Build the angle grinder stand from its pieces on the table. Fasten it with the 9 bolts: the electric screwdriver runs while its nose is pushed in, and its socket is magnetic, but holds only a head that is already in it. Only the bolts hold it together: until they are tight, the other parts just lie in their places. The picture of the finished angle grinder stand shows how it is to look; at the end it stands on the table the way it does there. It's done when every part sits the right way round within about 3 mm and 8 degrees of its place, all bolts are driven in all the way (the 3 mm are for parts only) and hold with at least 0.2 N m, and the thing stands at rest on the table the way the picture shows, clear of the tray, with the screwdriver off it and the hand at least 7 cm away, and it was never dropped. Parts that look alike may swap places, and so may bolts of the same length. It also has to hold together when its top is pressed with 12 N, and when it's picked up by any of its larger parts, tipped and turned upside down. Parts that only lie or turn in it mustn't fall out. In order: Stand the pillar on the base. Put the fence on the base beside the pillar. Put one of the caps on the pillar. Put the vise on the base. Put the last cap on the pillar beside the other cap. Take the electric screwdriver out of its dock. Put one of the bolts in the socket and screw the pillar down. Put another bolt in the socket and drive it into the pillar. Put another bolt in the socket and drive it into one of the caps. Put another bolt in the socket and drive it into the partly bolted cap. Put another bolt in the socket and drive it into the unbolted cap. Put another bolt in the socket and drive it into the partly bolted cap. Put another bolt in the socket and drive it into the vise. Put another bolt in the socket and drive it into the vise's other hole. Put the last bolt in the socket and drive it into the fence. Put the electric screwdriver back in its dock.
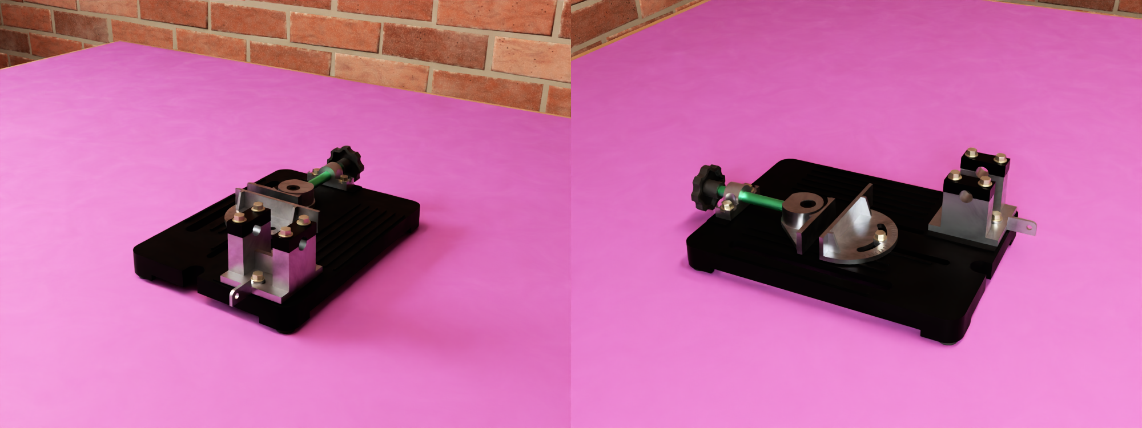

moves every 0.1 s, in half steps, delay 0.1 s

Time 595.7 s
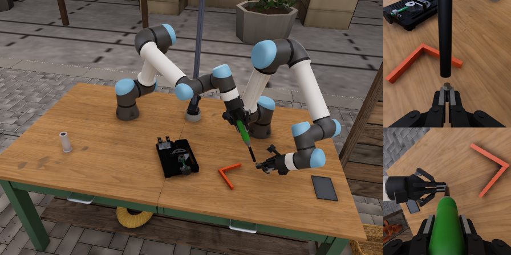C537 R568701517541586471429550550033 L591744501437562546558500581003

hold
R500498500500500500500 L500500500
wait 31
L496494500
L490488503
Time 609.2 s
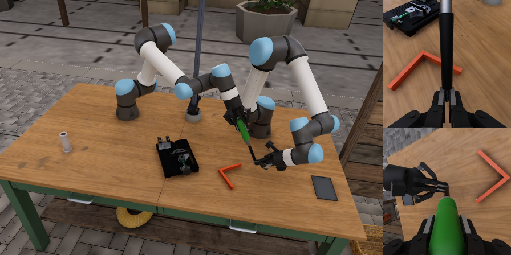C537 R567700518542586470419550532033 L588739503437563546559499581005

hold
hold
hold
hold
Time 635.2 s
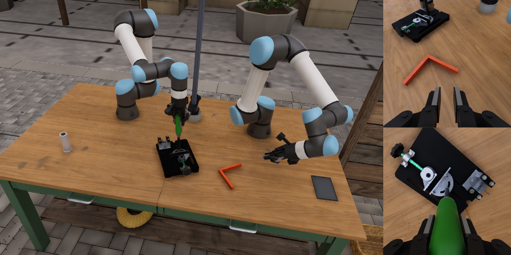C537 R492712542500600500419500558032 L596724497437562546558500581017

R499508502
hold
hold
R500508500
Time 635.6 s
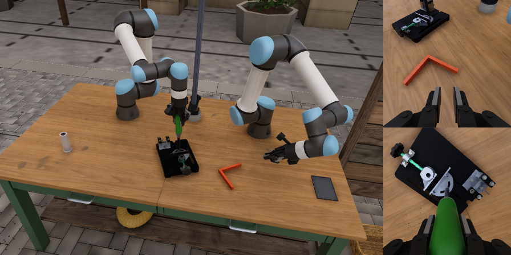C537 R492712543500600500419500558032 L596724497437562546558500581017

hold
hold
hold
R499508502
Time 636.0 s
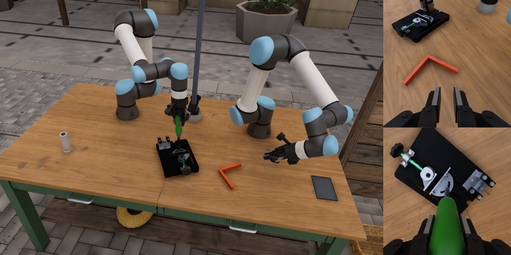C537 R492713542500600500419500558032 L596724497437562546558500581017

hold
R500508500
hold
R500508500
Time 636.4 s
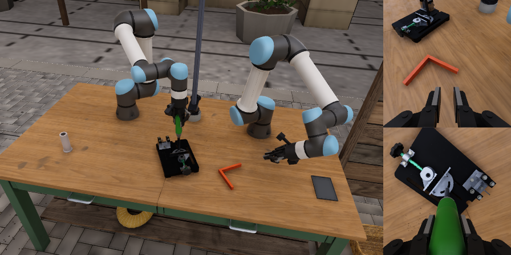C537 R493713542500600500419500558032 L596724497437562546558500581017

hold
hold
R499508502
hold
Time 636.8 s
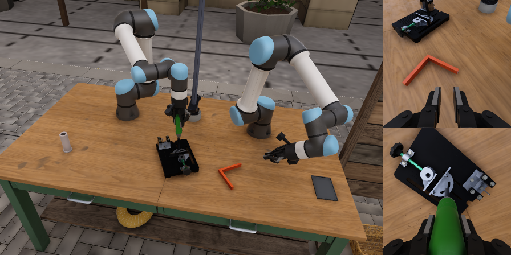C537 R493713542500600500419500558032 L596724497437562546558500581017

hold
R500508500
hold
hold
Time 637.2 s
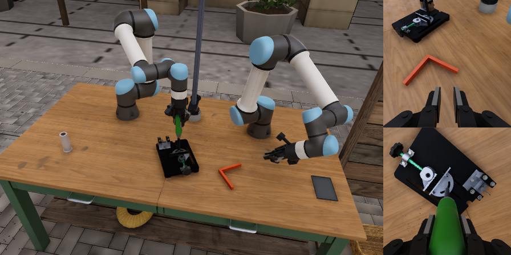C537 R493713543500600500419500558032 L596724497437562546558500581017

hold
hold
R500508500
hold
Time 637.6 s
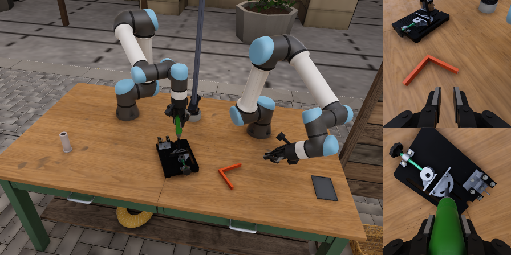C537 R493714543500600500419500558032 L596724497437562546558500581017

hold
R499508502
hold
hold
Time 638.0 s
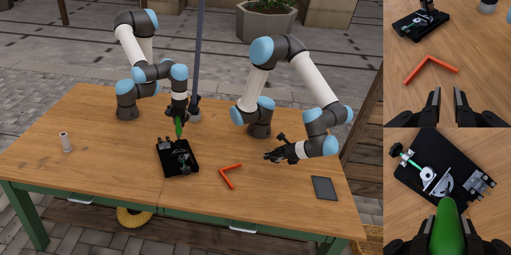C537 R493714543500600500419500558032 L596724497437562546558500581017

hold
R500508500
hold
hold
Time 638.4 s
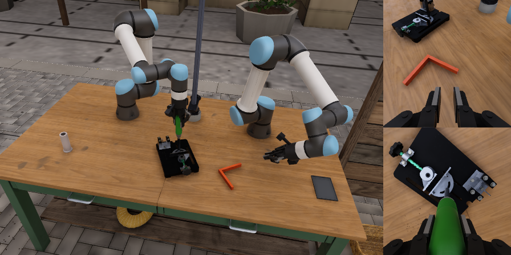C537 R493714543500600500419500558032 L596724497437562546558500581017

hold
R500508500
hold
hold
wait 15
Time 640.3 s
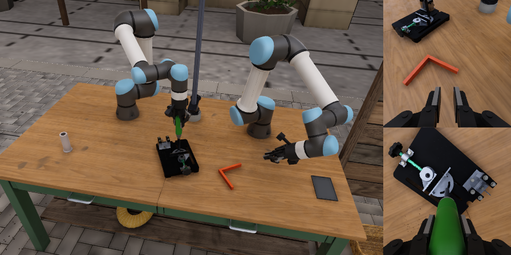C537 R493714542500600500419500558032 L596724497437562546558500581017

hold
hold
hold
hold
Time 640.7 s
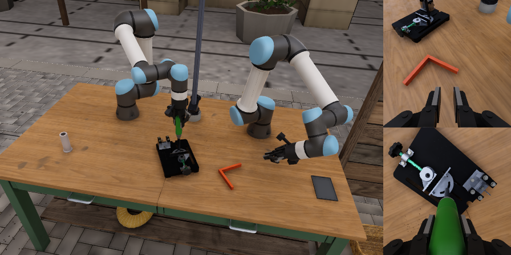C537 R493714542500600500419500558032 L596724497437562546558500581017

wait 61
R500500500
R500492500
R498476499
R494458500500502500500
R470444501500506500500
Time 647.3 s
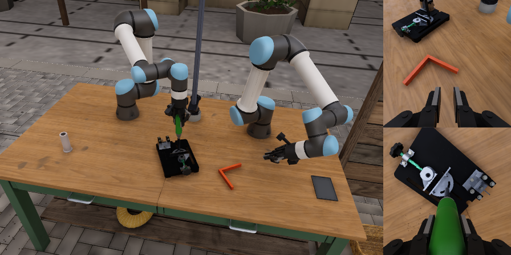C537 R492711542500600500419500558032 L596724497437562546558500581017

R441448502500510500500
R417456503500512500500
R404468502499512502500
R397476504499512502500
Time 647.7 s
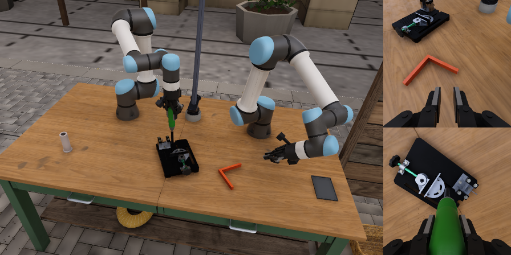C537 R481702543501600500423500563032 L596724497436562546558500581017

R395484505501512503500
R397488504500512504500
R397490499500512504500
R392488500499512502500
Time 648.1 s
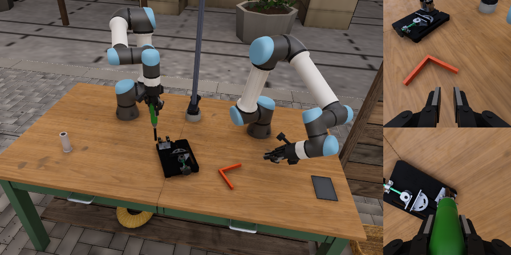C537 R456698544500600500429500571032 L596724497436562546558500581017

R392486502499512502500
R392486502499512504500
R392488502501512503500
R393490504501512503500
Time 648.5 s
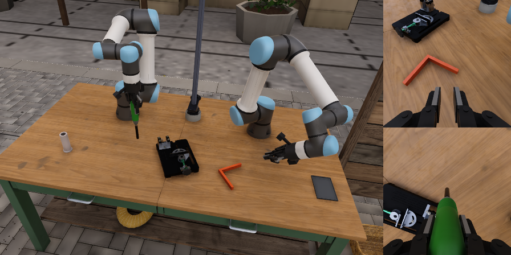C537 R433695545499600499436500577032 L596724497436562546558500581017

R390490505501512503500
R388490505499512504500
R391492504499512502500
R392492502501512503500
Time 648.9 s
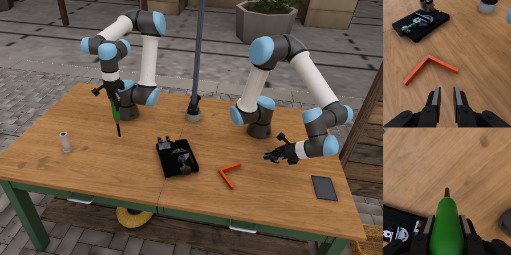C537 R412694546499600499442500582032 L596724497436562546558500581017

R389490503501512503500
R393488504501512503500
R395488505499512502500
R393490502499512502500
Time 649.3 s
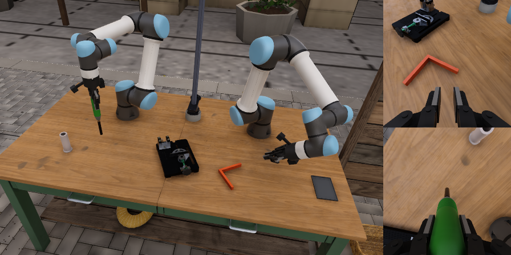C537 R386692547499600500451500587032 L596724497436562546558500581017

R390490499499512502500
R393490498501512503500
R392490500501512503500
R399488500499512504500
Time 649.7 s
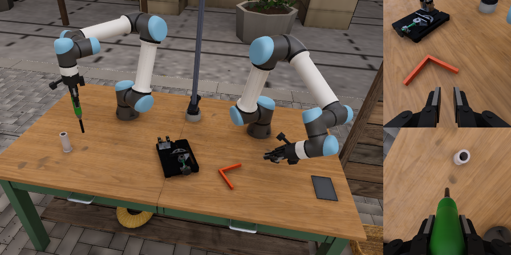C537 R363690547498600499459500591032 L596724497437562546558500581017

R407488501499510502500
R426490502499508502500
R447494503499506502500
R471496501
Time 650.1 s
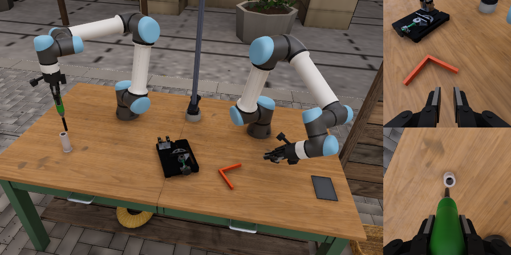C537 R345688548498600499465500594032 L596724497437562546558500581017

R492498499
hold
hold
hold
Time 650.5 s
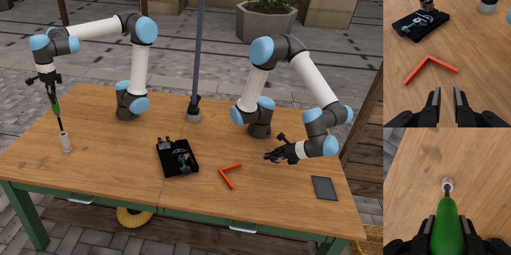C537 R342688548497600499466500594032 L596724497437562546558500581017

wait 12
R500500500
R499512502
R499526502
R500542500
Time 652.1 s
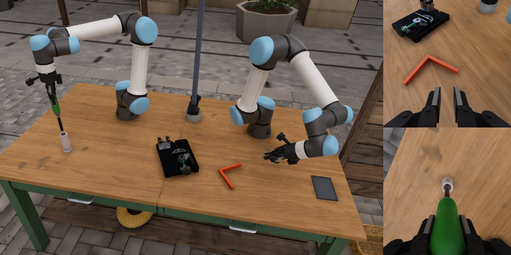C537 R342690548497600499466500594032 L596724497437562546558500581017

R500554500
R500566500
R501568503
R502564501
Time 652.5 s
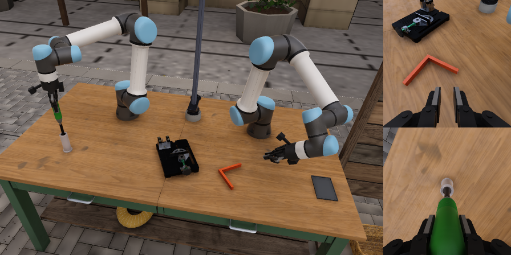C537 R342703548497600499466500594032 L596724497437562546558500581017

R500554500
R500542500
R498528499
R498514499
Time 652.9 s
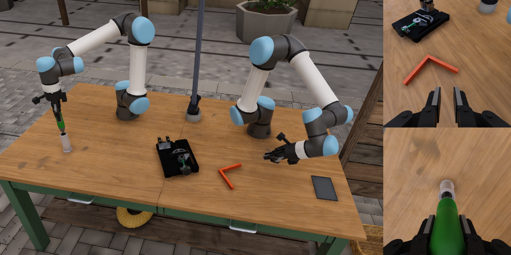C537 R342715548497600499466500594032 L596724497437562546558500581017

hold
hold
hold
hold
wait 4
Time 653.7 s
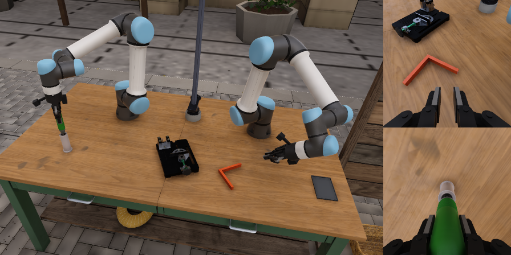C537 R342716548497600499466500594032 L596724497437562546558500581017

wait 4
R500500500
R500506500
R500510500
R501510503
R499510502
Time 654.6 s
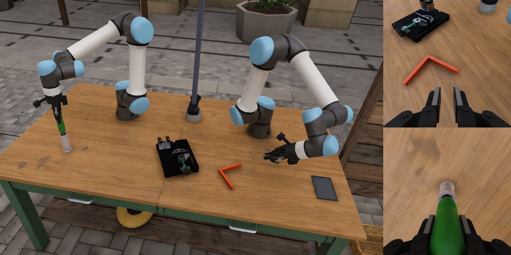C537 R342718548497600499466500594032 L596724497437562546558500581017

R500510500
R500510500
R500508500
R500510500
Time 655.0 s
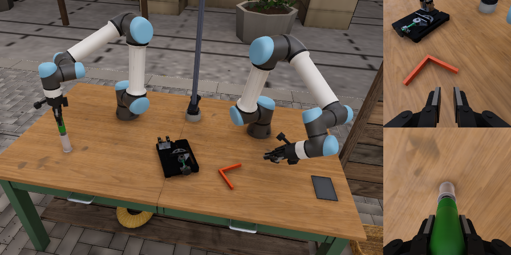C537 R342720548497600498466501594032 L596724497437562546558500581017

R500512500
R502494501
hold
hold
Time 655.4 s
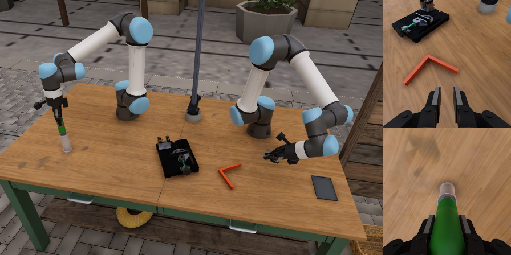C537 R342720548497600499466500594032 L596724497437562546558500581017

hold
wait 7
R500500500500500500524
hold
hold
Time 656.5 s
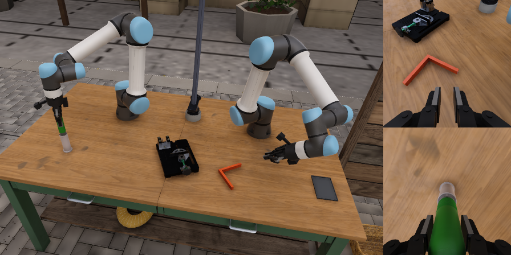C537 R342720548496600498466500594057 L596724497437562546558500581017

hold
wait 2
R500498500
R500492500
R500482500
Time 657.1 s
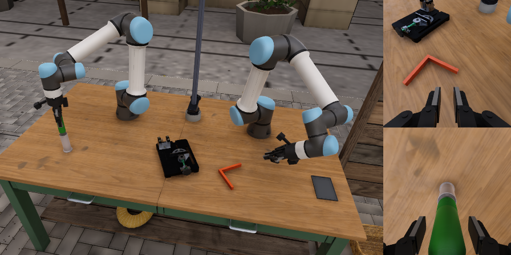C537 R342720548496600499466500594056 L596724497437562546558500581017

R502470501
R501456503
R504442501
R503434499
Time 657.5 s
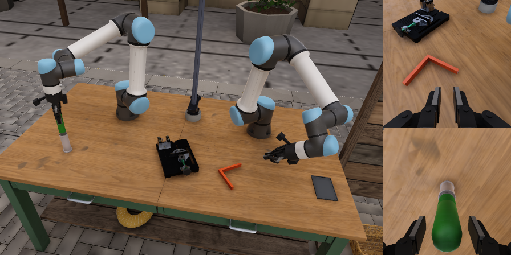C537 R342712549496600498466500594056 L596724497437562546558500581017

R504430500
R504434500
R503444499
R500464500
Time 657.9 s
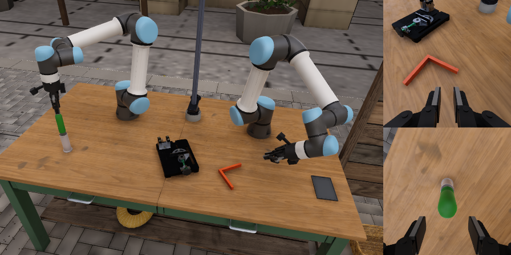C537 R343697548496600498466500594056 L596724497437562546558500581017

R500484500
hold
hold
R500500500
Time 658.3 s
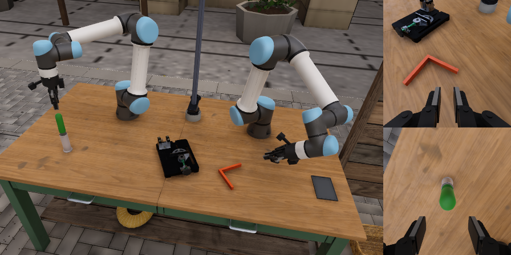C537 R343694548496600499466500594056 L596724497437562546558500581017

hold
hold
hold
hold
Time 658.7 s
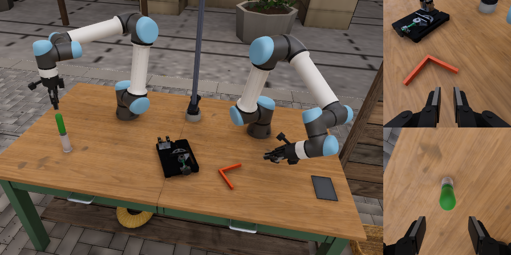C537 R343694548496600499466500594056 L596724497437562546558500581017

hold
hold
hold
hold
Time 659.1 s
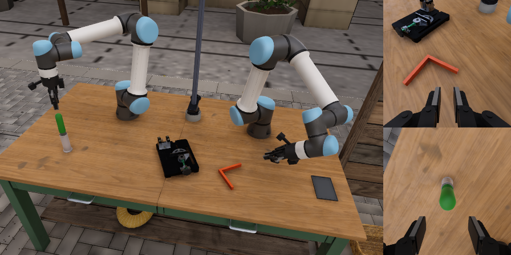C537 R343694548496600499466500594056 L596724497437562546558500581017

done
